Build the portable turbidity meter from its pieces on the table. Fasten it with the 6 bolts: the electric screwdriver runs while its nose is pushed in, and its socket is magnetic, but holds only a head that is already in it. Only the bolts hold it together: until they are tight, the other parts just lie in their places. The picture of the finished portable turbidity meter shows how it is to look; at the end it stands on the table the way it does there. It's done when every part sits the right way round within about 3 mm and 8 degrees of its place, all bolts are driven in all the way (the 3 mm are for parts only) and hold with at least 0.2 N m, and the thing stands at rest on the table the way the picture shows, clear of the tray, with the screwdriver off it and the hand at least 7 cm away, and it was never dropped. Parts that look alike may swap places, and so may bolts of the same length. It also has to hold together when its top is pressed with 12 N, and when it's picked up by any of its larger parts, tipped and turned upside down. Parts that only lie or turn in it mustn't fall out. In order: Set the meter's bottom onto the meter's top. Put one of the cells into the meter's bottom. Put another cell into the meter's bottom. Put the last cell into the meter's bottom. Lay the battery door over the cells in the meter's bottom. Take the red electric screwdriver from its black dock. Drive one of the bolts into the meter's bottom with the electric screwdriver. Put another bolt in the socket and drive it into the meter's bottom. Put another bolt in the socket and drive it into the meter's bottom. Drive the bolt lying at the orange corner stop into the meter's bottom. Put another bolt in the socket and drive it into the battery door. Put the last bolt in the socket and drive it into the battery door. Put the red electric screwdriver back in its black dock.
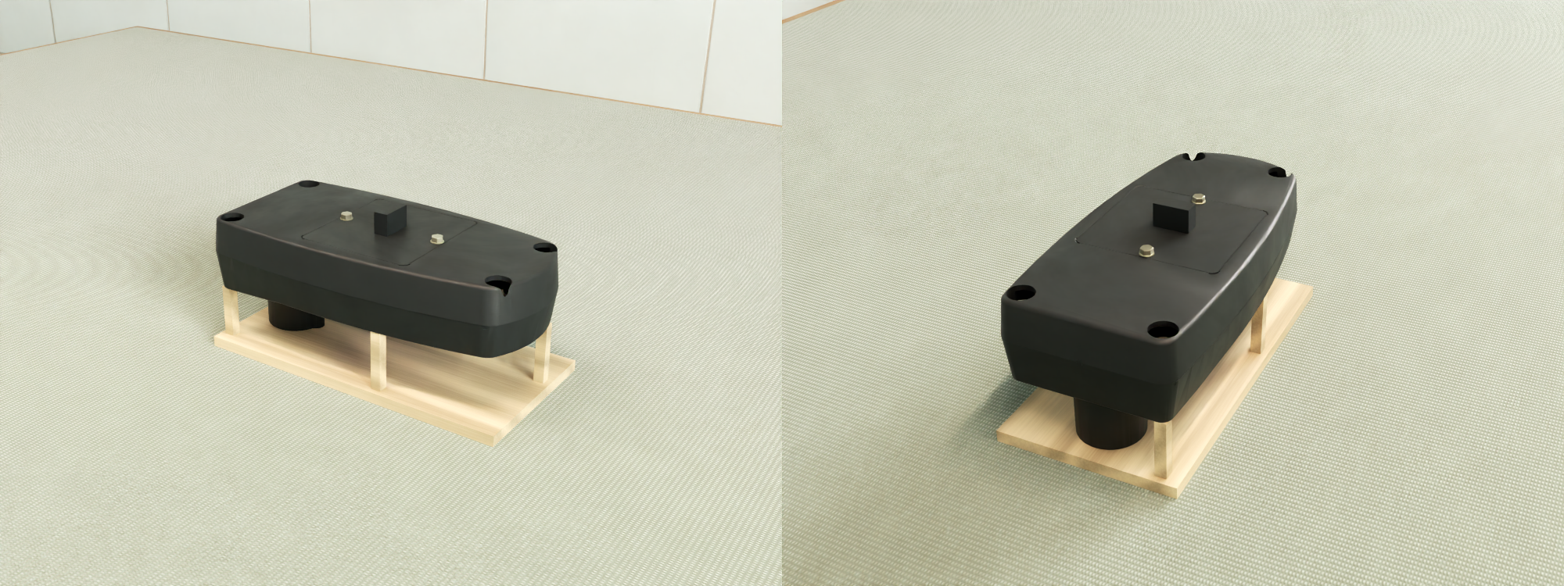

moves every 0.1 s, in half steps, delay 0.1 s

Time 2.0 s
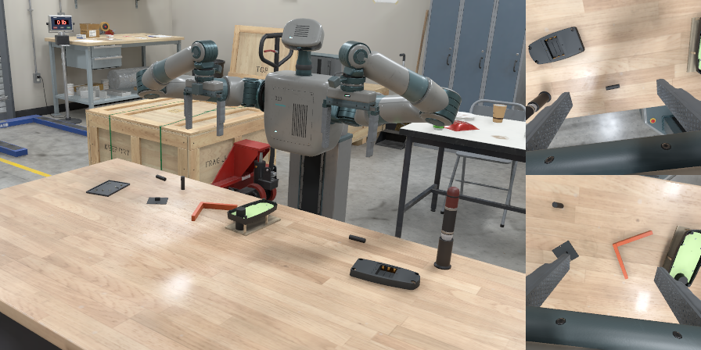C517 R455608717500600500581500442128e401576771 L564599636501600500419500558128e635569664

R499498503 L499498503
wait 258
R497504510497506497492e490502514 L504502499500494500500
R491518521491520488500e469498554 L512518487500478500500e511494507
R481536535488536479484e447496603 L521538471500460500496e519496512
R472550551483552468500e432508648 L530556454498440501500
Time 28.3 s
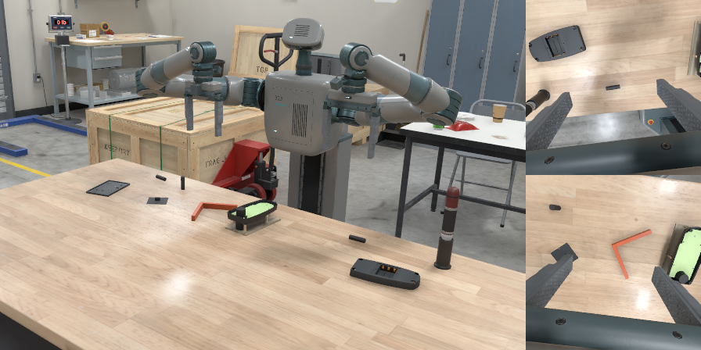C517 R454611719505600496576494435108e397576779 L566602634501600501413500550126e637568665

R467560560482562458488 L536566443498428501494
R464562563483568451500 L541576433497422499500
R462564564488568447488e449584688 L542580431499420498500
R462564564492568445500 L544582430499420498500
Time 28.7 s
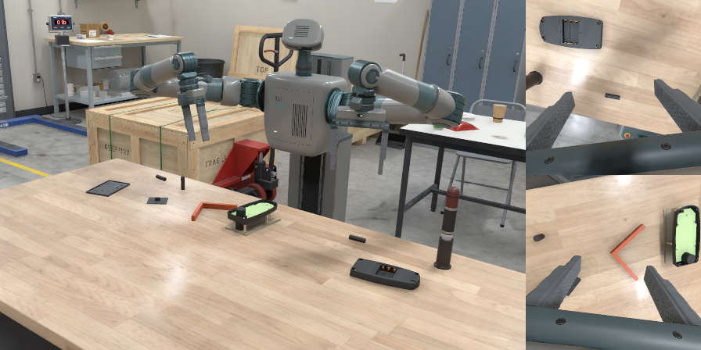C517 R448621729525595482543472414084e386585807 L572614623501600501400501510120e641572666

R462564564495566442488 L545580434500420500495
R461564566499564441500 L546578435498420501500
R462564568502560437488 L544578436498420501500
R462562568506558436500 L542578435497420499500
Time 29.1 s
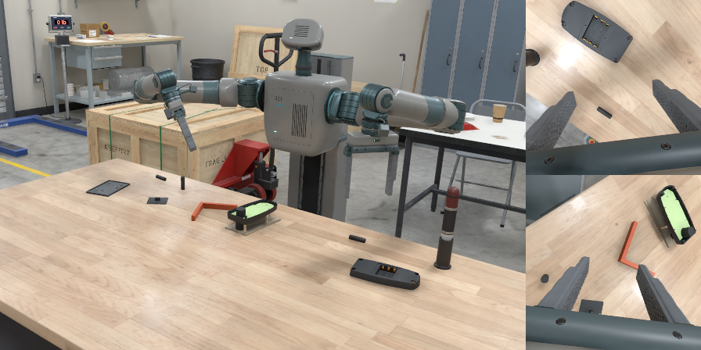C517 R441633740548580466493464407060e385597839 L580629611500600501409501459115e642577666

R461560566509554433488 L541580433497420499495e493518492
R460558564512552431500 L540580431497420499500
R462560564516548430489 L541580433497420499500
R462566564519544431500 L540584438497424499500
